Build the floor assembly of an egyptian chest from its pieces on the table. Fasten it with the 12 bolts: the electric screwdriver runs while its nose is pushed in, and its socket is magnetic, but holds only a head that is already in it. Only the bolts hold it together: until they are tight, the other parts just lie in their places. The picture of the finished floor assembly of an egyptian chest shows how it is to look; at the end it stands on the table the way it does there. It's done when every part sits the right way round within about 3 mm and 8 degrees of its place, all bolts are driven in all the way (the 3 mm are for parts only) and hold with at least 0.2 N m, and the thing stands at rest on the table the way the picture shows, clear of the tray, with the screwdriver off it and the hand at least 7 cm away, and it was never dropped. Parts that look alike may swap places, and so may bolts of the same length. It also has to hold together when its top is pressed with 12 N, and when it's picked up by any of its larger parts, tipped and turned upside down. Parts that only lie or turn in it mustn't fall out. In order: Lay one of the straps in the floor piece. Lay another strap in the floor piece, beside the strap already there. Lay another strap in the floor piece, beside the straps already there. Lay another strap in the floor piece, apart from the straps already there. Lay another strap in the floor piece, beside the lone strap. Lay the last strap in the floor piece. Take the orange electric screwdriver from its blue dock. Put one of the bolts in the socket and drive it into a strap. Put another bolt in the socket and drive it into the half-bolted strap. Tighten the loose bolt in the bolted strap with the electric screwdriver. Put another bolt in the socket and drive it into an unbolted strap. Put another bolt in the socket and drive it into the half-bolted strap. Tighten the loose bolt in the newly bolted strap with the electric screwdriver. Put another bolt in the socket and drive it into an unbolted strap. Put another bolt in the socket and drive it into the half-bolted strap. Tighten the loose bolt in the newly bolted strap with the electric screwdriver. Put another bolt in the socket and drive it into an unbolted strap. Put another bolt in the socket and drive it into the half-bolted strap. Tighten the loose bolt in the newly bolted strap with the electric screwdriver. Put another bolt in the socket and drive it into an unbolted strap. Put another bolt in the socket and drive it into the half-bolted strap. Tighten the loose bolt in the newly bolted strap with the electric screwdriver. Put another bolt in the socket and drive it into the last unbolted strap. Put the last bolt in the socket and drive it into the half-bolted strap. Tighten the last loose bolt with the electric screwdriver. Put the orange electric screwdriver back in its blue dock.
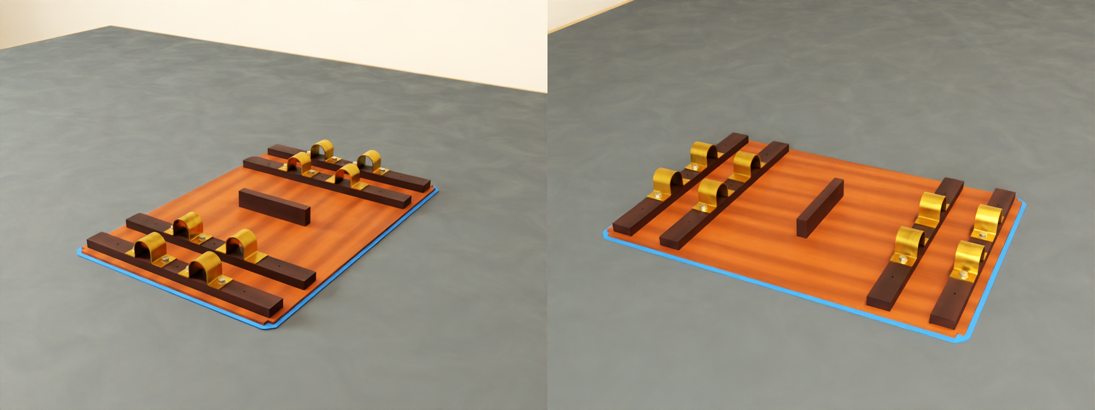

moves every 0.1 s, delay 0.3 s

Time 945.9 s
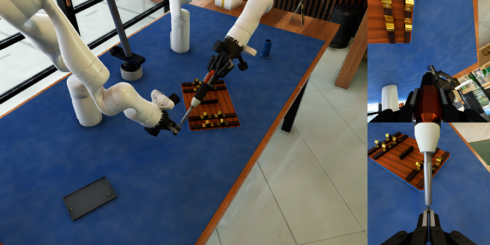C544 R493684440547577543567501425002e413556409 L521653466446569452535467413030e532554561

L499501499
L498500498
R500499501 L496498498501500499500
L495496497501500498500
L492493495503500496500
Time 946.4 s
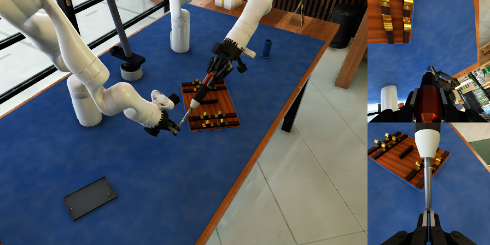C544 R493684440547577543567501425002e413556409 L521654465445568451536466413030e532554560

L490490492506500493500
L488488490508500491500
L487488489508500491500
L492492493508494498500
L496497497509485505500e487500494
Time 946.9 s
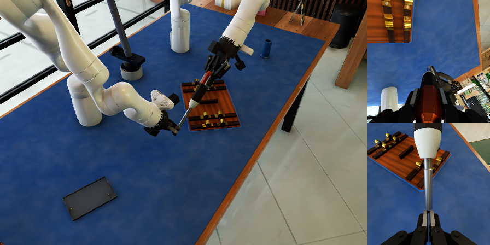C544 R493684440547577543567501425002e413556409 L518651463450575456533469411030e526552559

L499500499510480510500
L498500499511479510500
L498499499511479510500
L499500500511478510500
L500500500511478510500
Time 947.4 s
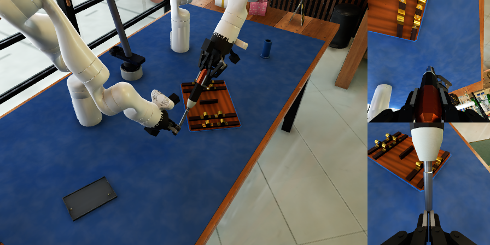C544 R493684440547577543567501425002e413556409 L515648460457582462549486414030e517552555

L499500500510479510500
L499499500510479510500
L499500500511479510500
L499500500511479510500
L499500500511479510500
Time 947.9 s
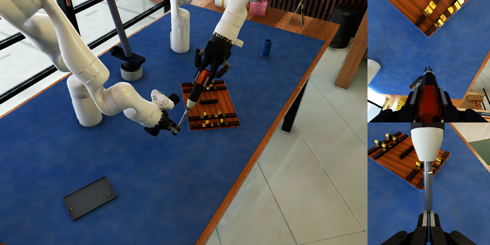C544 R493684440547577543567501425002e413556409 L515648460457582462578513439030e514552554

L499500500511479510500e492501496
L500500500511479510500
L500500499508485507500
hold
L499500500500499501500
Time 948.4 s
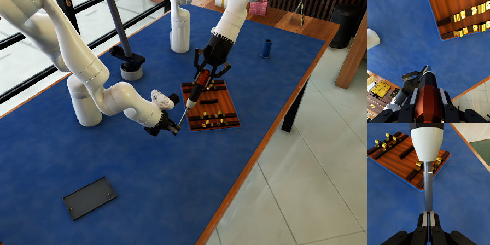C544 R493684440547577543567501426002e413556409 L514648460457582462590537478030e512552553

hold
hold
hold
L500500499500500500500
hold
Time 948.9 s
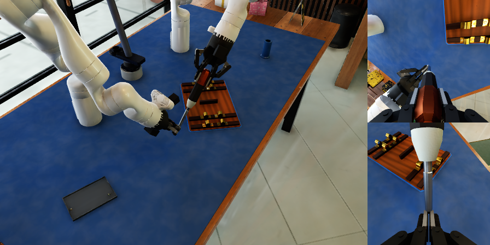C544 R493684440547577543567501426002e413556409 L514648460457581461589545493030e511553552

hold
hold
hold
hold
hold
hold
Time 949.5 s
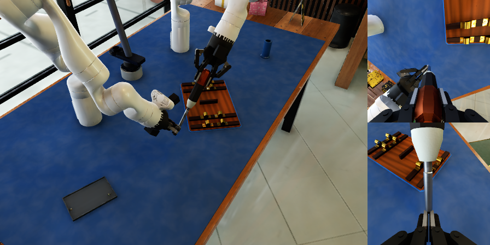C544 R493684440547577543567501425002e413556409 L515648460457582462589544493030e511553552

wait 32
R500499500500500500514
R500500500500500500510
hold
R500501500 L500498500
hold
hold
hold
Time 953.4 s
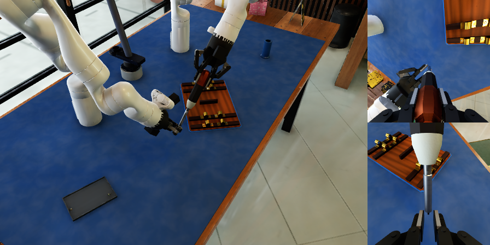C544 R493684440547577543567501426016e413556409 L514648460457582462589544493030e510553552

hold
L501498500
L502496501
L503494503
R499499499 L504491506499502499500
R498497498 L505490511499504497500
R496495495501502501500 L505489518498508494500
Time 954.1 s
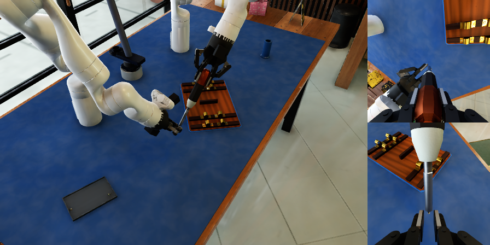C544 R493684440547577543567501425016e413556409 L515647460457582462589544493030e510553552

R494494493502505503495 L505488525497513491500
R490493489503509506500 L504490533496519487500
R487493487504512508500 L504491539496524484500
R484495485505517511500 L503493543496528483500
R482498485507522513500 L502495545497530483500
